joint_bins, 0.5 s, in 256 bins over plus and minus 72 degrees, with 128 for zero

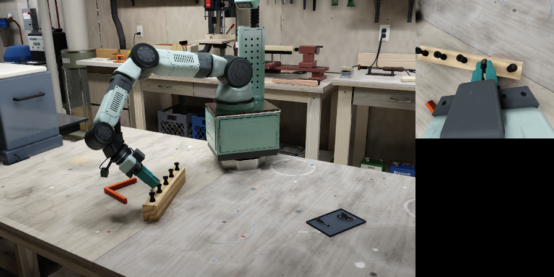R joints 80 75 38 72 -12 76 -133, 316 -386 94, 5 67 -74, 100 -9 -1, 11. Camera 1541 -449 627, -93 19 -31, 21 98 -3

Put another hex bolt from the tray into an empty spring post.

128 128 128 128 128 128 128 67
